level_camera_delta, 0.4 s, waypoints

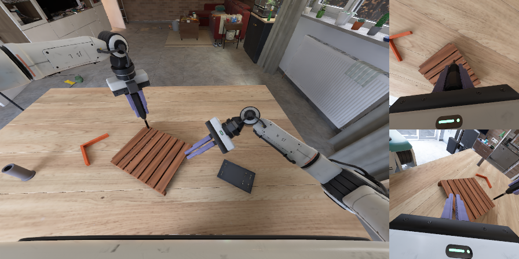R -20 451 252, -80 54 -25, -45 -29 84, 8. L -232 389 426, 1 100 -2, 82 0 57, 29. Base. Head 0 50. Camera 579, 0 77 64, 100 0 0

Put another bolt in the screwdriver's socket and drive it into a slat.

R599513472534469446501 L478516544501500501471
